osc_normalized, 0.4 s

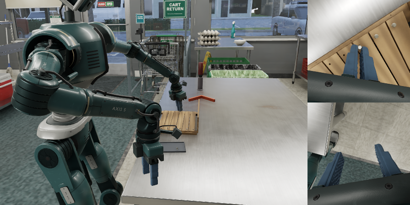R 374 -335 151, 0 0 -100, 50 -87 0, 56. L 423 577 40, 15 14 -98, 68 -73 0, 6. Base. Camera 496 -1068 631, -13 94 -32, 99 13 -2

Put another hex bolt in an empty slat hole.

[0.000, 0.000, 0.000, 0.000, 0.000, 0.000, -0.02, 0.013, 0.013, -0.001, 0.000, 0.000, 0.000, 1.00, 0.000, 0.000, 0.000]
